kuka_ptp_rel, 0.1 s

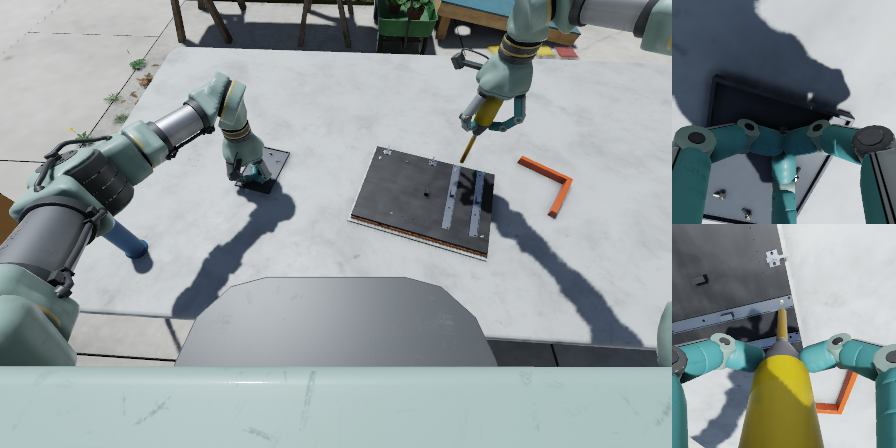R joints 103 36 -116 69 -103 93 -117, 606 -313 926, 0 -3 -100, 46 -89 2, 28, tips 0 -24 131, 19 10 132, -19 10 132. L joints 65 27 -72 67 -146 105 125, 594 213 763, 0 0 -100, -52 86 0, 0, tips 0 8 133, 7 -4 133, -7 -4 133. Torso joints 338. Base. Head 0 59. Camera 96 -1 1357, 52 0 -86, 0 -100 0

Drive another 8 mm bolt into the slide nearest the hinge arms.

R: PTP_REL {A1 0.17, A2 -0.08, A3 0.49, A4 0.65, A5 0.44, A6 0.36, A7 1.54}
R: GRIP(13.4)
L: PTP_REL {A1 0.31, A2 0.15, A3 -0.15, A4 0.33, A5 0.14, A6 0.28, A7 0.08}
